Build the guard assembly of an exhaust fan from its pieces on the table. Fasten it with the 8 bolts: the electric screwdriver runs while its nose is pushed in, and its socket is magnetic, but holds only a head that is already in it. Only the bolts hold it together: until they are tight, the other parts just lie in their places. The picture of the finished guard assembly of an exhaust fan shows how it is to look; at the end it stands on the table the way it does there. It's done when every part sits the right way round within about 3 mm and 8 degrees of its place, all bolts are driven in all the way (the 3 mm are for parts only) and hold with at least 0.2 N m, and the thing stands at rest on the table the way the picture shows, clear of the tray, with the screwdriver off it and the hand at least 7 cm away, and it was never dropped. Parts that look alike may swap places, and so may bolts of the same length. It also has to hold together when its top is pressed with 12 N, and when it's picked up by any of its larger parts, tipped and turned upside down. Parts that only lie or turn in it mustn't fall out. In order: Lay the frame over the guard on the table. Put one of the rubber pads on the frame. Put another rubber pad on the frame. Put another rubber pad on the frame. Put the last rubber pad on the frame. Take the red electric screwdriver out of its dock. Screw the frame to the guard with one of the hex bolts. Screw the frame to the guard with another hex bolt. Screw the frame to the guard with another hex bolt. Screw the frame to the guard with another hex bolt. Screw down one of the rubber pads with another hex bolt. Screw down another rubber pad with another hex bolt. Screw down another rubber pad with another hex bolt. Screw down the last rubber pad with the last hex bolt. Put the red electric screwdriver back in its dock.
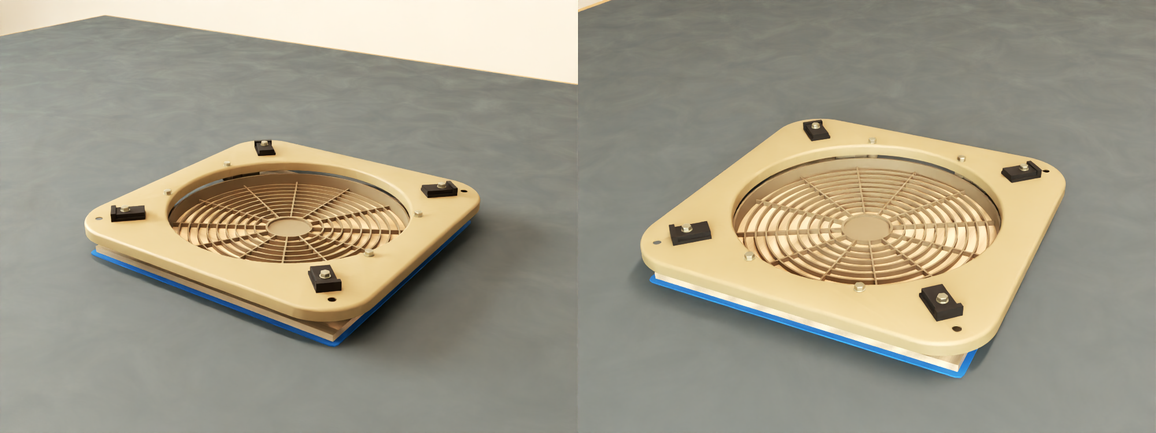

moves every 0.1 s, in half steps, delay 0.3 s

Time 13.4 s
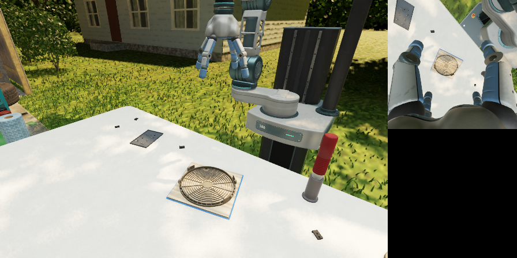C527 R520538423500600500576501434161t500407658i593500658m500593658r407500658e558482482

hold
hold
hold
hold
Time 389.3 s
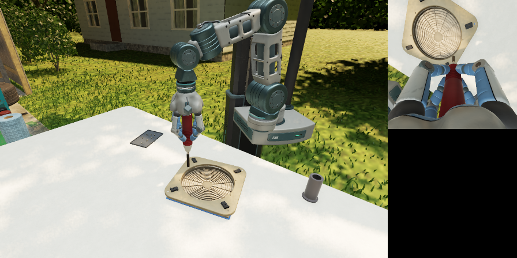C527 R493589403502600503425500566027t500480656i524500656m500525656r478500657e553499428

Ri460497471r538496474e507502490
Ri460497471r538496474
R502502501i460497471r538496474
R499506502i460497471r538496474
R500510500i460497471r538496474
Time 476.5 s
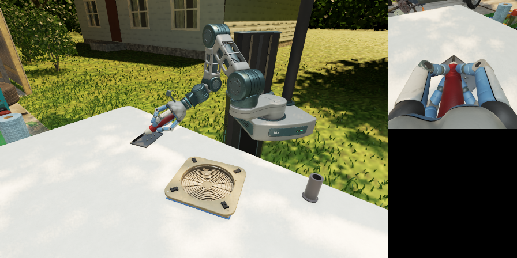C527 R453613469420551468509562578027t500479656i524500656m500525656r477500657e522517493

Rt501522488i462496474m503465478r539497473
Rt501522488i462496474m503465478r539497473
Rt501522488i462496474m503465478r539497473
Rt501522488i462496474m503465478r539497473
Rt501522488i462496474m503465478r539497473
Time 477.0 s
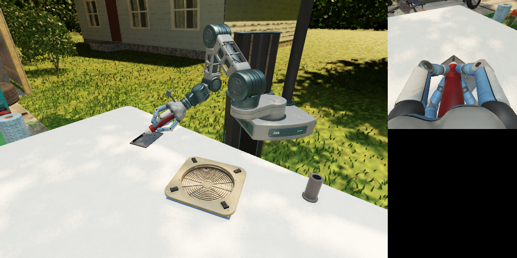C527 R453613469420551468508562578027t500479656i524500656m500525656r477500657e523517492

Rt501522488i462496474m503465478r539497473
Rt501522488i462496474m503465478r539497473
Rt501522488i462496474m503465477r539497472
R504492502501500498500t501522488i462496474m503465477r539497472e510492485
R512482504503500495500t501522488i462496475m503465478r539497473e523474465
R506466497509498482500t501522488i462496474m503465478r539497473e530438409
R487448486519498465500t501522488i462496474m503465478r539497473
R464436479527500449500t501522488i461496474m503465478r539497473
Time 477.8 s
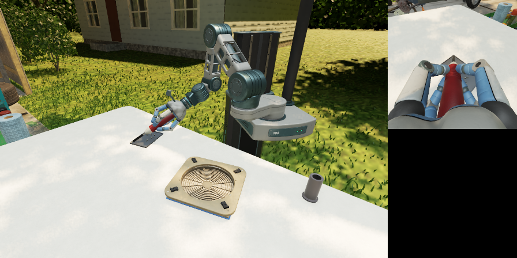C527 R454612469421552469510562578027t500479656i524500656m500525656r477500657e525515489

R446430478532502440500t501522488i461496473m503465477r539497472
R434430479531504437500i461496473m503465477r539497472
R425434476528504434500i461496473m503465477r539497472
R422446477525504436500t501522488i461496474m503465478r539497473
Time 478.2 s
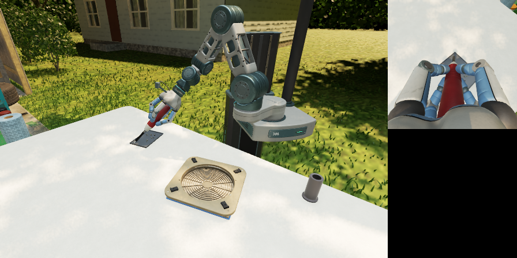C527 R449602466443579479526542587027t500479656i523500656m500525656r477500657e530499460

R424458480519502442500t501522488i461496474m503465478r539497473
R438474485512502452500t501522488i461496474m503465478r539497473
R451486490507502461500i461496473m503465477r539497472
R467494494505500473500i461496473m503465477r539497472
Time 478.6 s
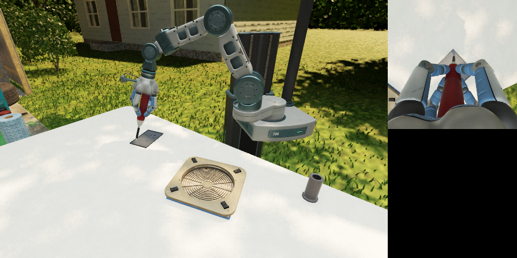C527 R437592463479598494539514591027t500479656i523500656m500525656r477500657e520502454

Ri461496473m503465477r539497472
Rt501522488i462496474m503465478r539497472
Rt501522488i462496474m503465478r539497472
Rt501522488i462496474m503465478r539497473
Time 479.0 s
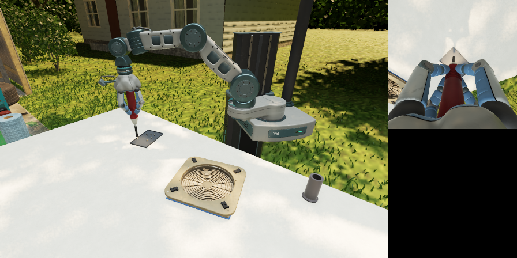C527 R428590461505600499542499591027t500479656i523500656m500525656r477500657e497517456

Rt501522488i461496473m503465478r539497472
Rt501522488i461496473m503465478r539497472
Rt501522488i461496474m503465478r539497472
Rt501522488i462496474m503465478r539497472
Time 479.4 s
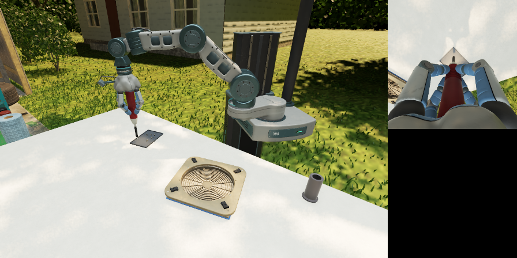C527 R429590461504600499542499591027t500479656i523500656m500525656r477500657e497516456

Rt501522488i462496474m503465478r539497472
Rt501522488i461496474m503465478r539497472
Rt501522488i461496474m503465478r539497472
Rt501522488i461496474m503465478r539497472
Rt501522488i461496474m503465478r539497472
Rt501522488i461496474m503465478r539496472
Rt501522488i461496474m503465478r540496472
Rt501522488i461496474m503465478r540496472
R505494496t501522488i461496474m503465478r540496472
R516484479t501522488i461496474m503465478r540496472
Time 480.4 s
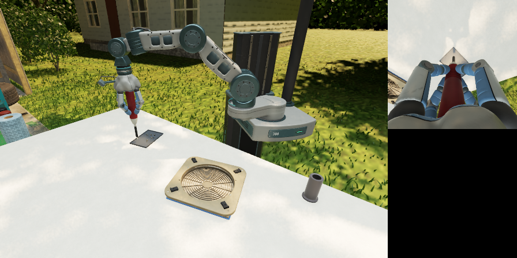C527 R429590461504600499542499591027t500479656i523500656m500525656r477500657e497516456

R531472460500498500500t501522488i461496474m503465478r540496472
R544466442500494500500t501522488i461496474m503465478r540496472
R552466432500484500500t501522488i461496474m503465478r540496472
R556472425500464500500t501522488i461496474m503465478r540496472
R559478423500448500500t501522488i461496474m503465478r540496472
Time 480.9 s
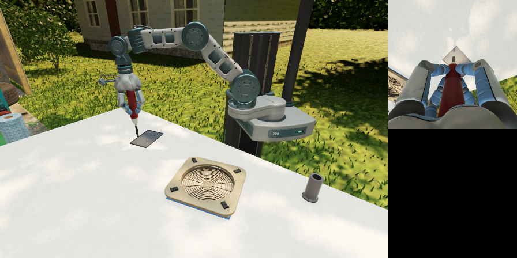C527 R433586455504600499541499591027t500479656i523500656m500525656r477500657e503512451

R565488421499434502500t501522488i461496474m503465478r540496472
R567492420499428502500t501522488i462496474m503465478r540496472
R566494419500424500500t501522488i462496474m503465478r540496472
R564496418500424500500t501522488i461496474m503465478r540496472
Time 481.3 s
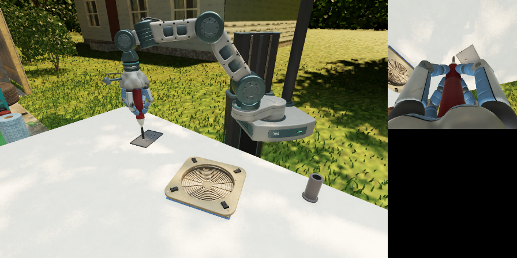C527 R445582440503600500513500599027t500479656i523500656m500525656r477500657e515504442

R564500418500424500500t501522488i461496474m503465478r540496472
R566500418501422498500t501522488i462496474m503465478r540496472
R566500419501422498500t501522488i462496474m503465478r540496472
R566502419501424498500t501522488i462496474m503465478r540496472
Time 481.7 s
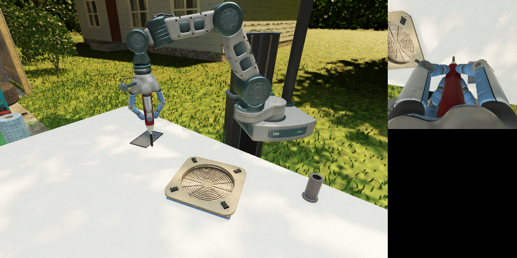C527 R458582423502600501460500592027t500479656i523500656m500525656r477500657e527500435

R562502417500424500500t501522488i462496474m503465478r540496472
R558498416500424500500t501522488i462496474m503465478r540496472
R557496419501426498500i462496474m503465478r540496472
R552496428501432498500i462496474m503465478r540496472
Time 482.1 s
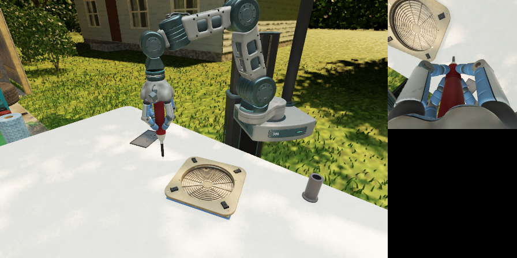C527 R470582408502600502421500562027t500479656i523500656m500525656r477500657e534498431

R542502443501444498500i462496474m503465478r540496472
R528506460501460498500i462496474m503465478r540496472
R514512478500478500500i462496474m503465478r540496472
R505514491500490500500i462496474m503465478r540496472
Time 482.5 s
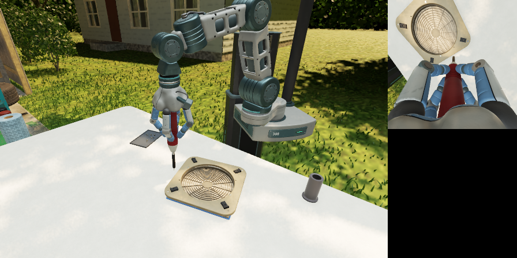C527 R482582392500600503401500513027t500479656i523500656m500525656r477500657e541497426

R503512499i462496474m503465478r540496472
R502506501i462496474m503465478r540496472
R500502500i462496474m503465478r540496472
R500500500i462496474m503465478r540496472
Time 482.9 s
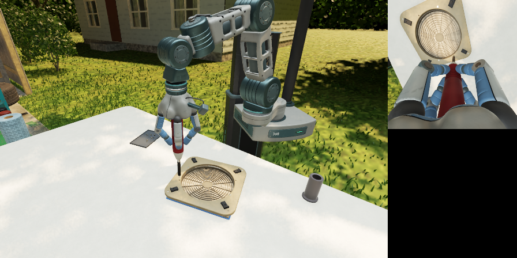C527 R486585386500600504400500493027t500479656i523500656m500525656r477500657e541498423

R500500500i462496474m503465478r540496472
Ri462496474m503465478r540496471
Ri462496474m503465478r540496471
Ri462496474m503465478r540496471
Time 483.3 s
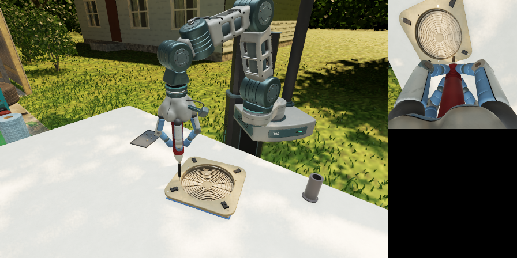C527 R486587386500600504400501493027t500479656i523500656m500525656r477500657e541498423

Ri462496474m503465478r540496471
Ri462496474m503465478r540496471
Ri462496474m503465478r540496471
Ri462496474m503465478r540496471
Ri462496474m503465478r540496471
Ri462496474m503465478r540496471
Ri462496474m503465478r540496471
Ri462496474m503465478r540496471
Ri462496474m503465478r540496471
Ri462496474m503465478r540496471
Ri462496474m503465478r540496471
Ri462496474m503465478r540496471
R497500501i462496474m503465478r540496471
R496504500i462496474m503465478r540496471
R496504500i462496474m503466478r540496471
R498502499i462496474m503466478r540496471
R500502500i462496474m503466478r540496471
R500502500i462495474m503466478r540496471
